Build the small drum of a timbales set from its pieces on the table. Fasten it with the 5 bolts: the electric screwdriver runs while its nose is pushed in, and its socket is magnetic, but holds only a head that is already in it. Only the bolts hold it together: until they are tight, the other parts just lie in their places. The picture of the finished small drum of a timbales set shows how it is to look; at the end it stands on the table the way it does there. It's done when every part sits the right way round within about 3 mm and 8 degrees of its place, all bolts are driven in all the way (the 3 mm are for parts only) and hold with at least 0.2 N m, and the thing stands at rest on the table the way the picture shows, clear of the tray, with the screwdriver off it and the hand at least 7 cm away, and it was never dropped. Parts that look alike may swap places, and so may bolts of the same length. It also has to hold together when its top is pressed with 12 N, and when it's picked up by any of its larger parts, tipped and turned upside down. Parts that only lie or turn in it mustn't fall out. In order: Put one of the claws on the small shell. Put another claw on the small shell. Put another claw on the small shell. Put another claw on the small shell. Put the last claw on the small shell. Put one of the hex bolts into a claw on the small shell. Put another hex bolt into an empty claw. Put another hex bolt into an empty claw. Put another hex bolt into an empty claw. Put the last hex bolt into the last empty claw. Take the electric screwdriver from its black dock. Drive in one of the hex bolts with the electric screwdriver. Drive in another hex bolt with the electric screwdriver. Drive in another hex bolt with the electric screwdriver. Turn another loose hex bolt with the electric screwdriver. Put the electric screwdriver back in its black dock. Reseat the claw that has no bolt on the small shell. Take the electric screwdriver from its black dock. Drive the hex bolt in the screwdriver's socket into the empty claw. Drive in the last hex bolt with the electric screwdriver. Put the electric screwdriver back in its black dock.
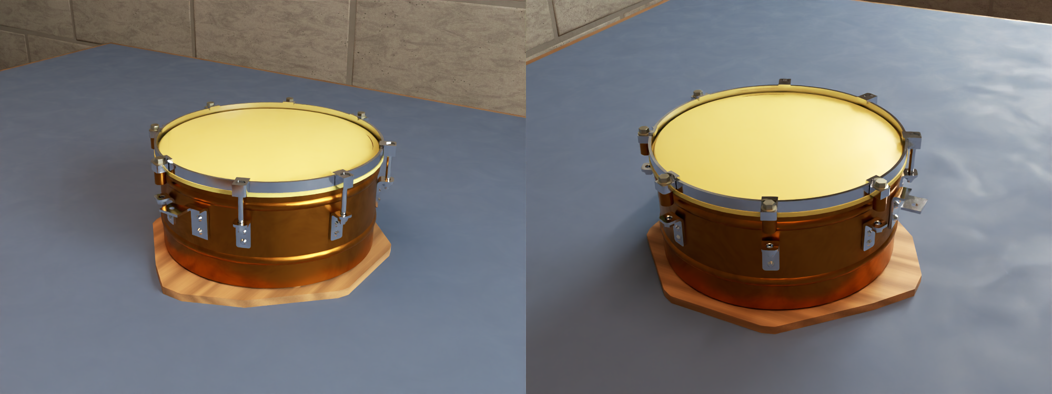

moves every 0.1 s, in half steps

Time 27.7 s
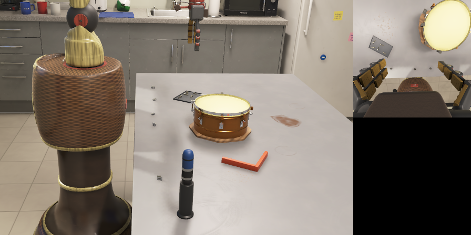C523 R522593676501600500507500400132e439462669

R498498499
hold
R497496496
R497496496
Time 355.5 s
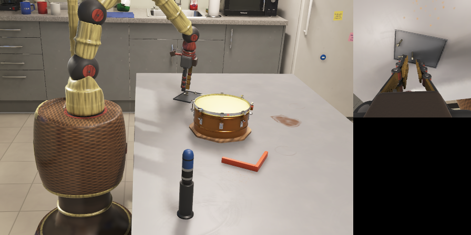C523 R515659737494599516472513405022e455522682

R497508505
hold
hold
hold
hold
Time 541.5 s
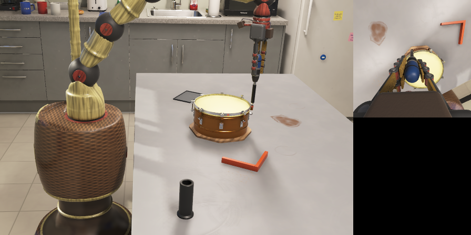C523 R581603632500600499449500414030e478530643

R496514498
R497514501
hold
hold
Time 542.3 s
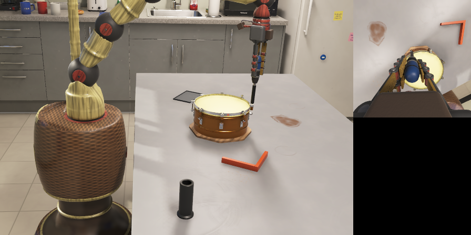C523 R581604631500600499449499414030e478531643

hold
hold
hold
hold
hold
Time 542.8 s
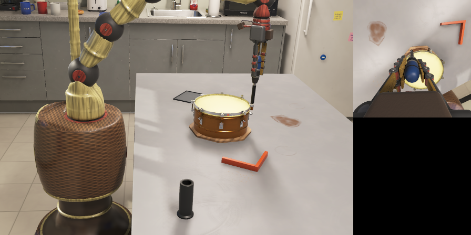C523 R581604631500600499449499414030e478531643

hold
R496508503
hold
R498506504
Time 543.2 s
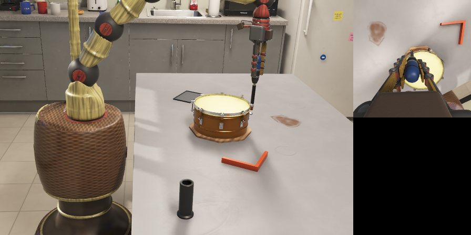C523 R581605632501600499449499414030e478531643

R498506504
R498508504
hold
hold
hold
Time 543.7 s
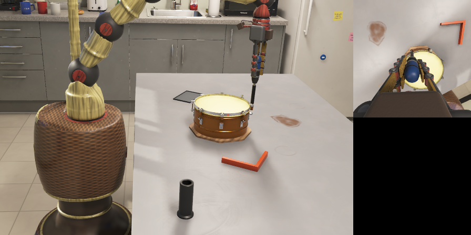C523 R581605632500600498449499414030e478531643

hold
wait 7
R496508503
hold
R498508504
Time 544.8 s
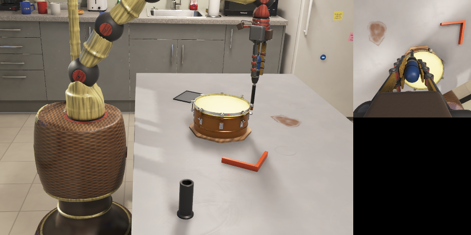C523 R581605632500600498449499414030e478531643

R498508504
hold
hold
hold
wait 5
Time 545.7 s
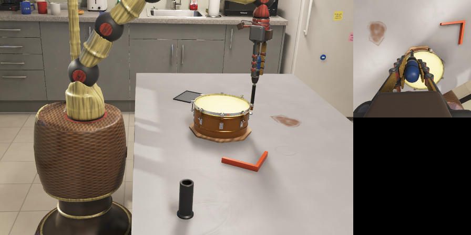C523 R581605632500600498449498414030e478531644

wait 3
R497508501
R497510501505500498500
R497508501
R497508501504500500500
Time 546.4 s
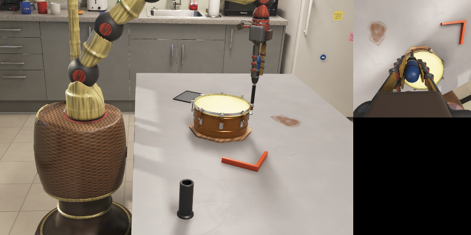C523 R581605632501600499449500414030e478530643

R498508504
hold
hold
R496508504
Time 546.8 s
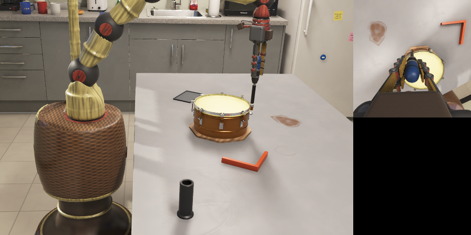C523 R581605632501600499449499414030e478531643

R494508504
hold
R495508502
R496508500
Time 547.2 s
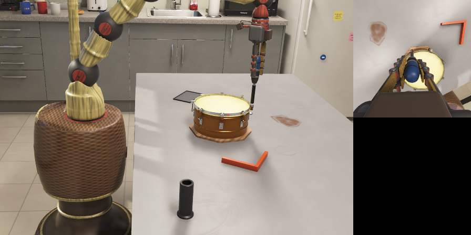C523 R581605632501600499449500414030e477530643

hold
R498508499
hold
R500510500
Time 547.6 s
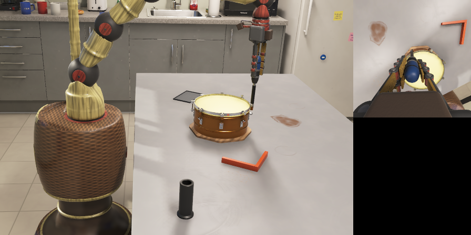C523 R581605631501600500449501414030e477530643

R501508503
hold
R500508504
hold
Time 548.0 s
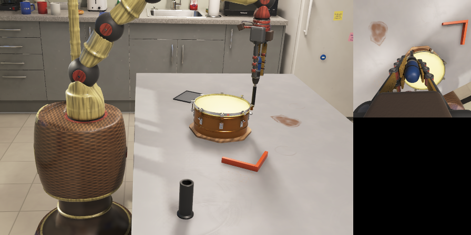C523 R582606632501600501449501414030e478531643

R495502502
R492502503
R492502503
R490504502
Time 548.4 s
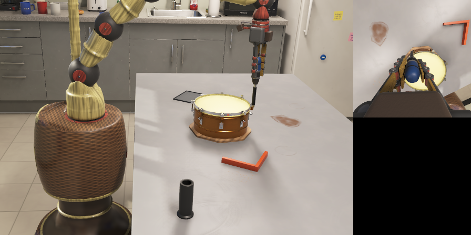C523 R582606632502600501449502414030e477530643

R491506500
R491508500
R492508498
hold
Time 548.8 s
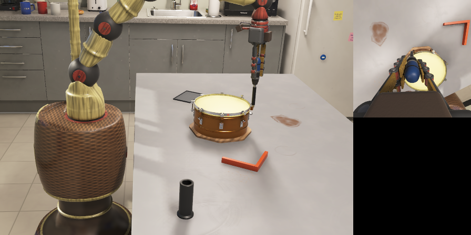C523 R581606632503600501449502414030e476529643

R493508496
hold
R495508497
R495508497
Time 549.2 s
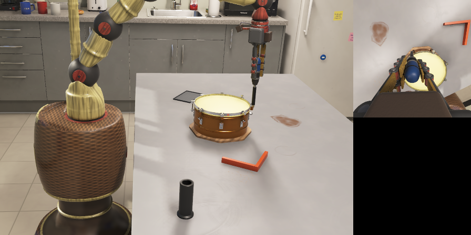C523 R581607632503600501449503414030e476530643

hold
R494508499
hold
hold
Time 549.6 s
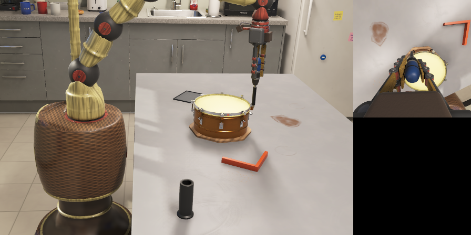C523 R581607632503600501449502414030e477530643

hold
hold
hold
R494508499
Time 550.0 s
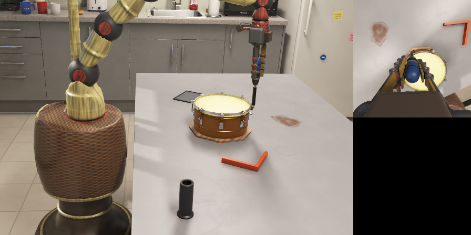C523 R582607632503600501449502414030e477530643

R497510501496500509500
R500510504495500511500
hold
hold
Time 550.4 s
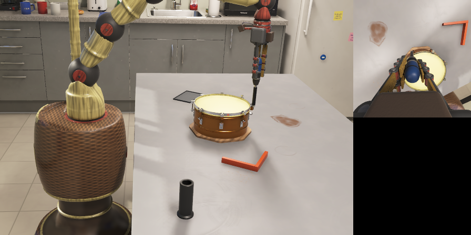C523 R583607633500600499449499414030e479532644

hold
hold
hold
hold
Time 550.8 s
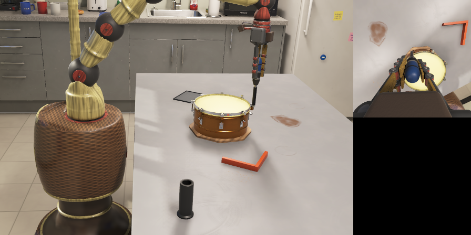C523 R582607633501600499449499414030e479531644

hold
hold
hold
hold
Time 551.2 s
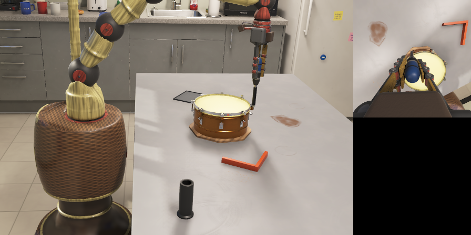C523 R582607633501600499449499414030e479531644

hold
hold
hold
R494510499
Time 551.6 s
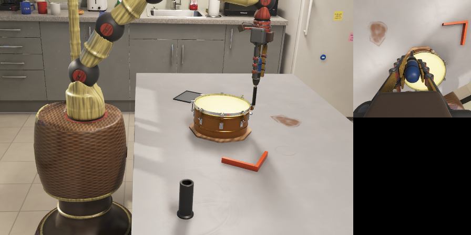C523 R582607633501600499449499414030e479531644

hold
hold
hold
hold
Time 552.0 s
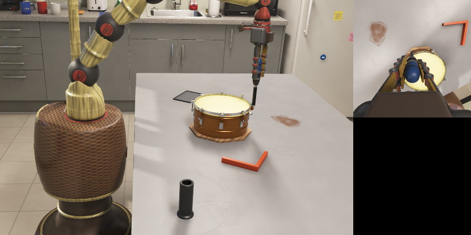C523 R582607633501600499449499414030e479532644

hold
hold
hold
hold
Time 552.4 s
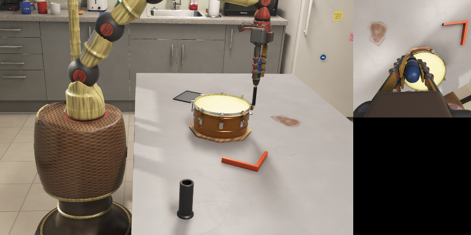C523 R582607633501600499449499414030e479532644

hold
Re519524498
hold
hold
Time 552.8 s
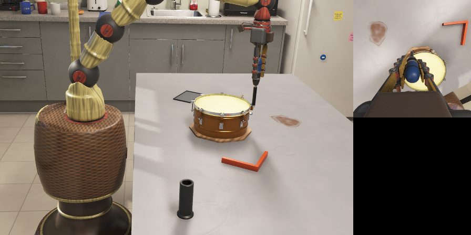C523 R582607633501600499449499414030e479533644

hold
hold
hold
hold
